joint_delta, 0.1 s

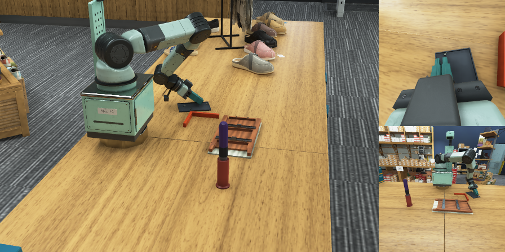R joints -42 81 41 115 44 -86 -27, 229 405 22, 72 28 -63, 37 -93 0, 6. Camera 688 -1697 901, -21 88 -43, 97 23 -1

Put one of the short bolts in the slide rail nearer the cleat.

R502492504506505500498499
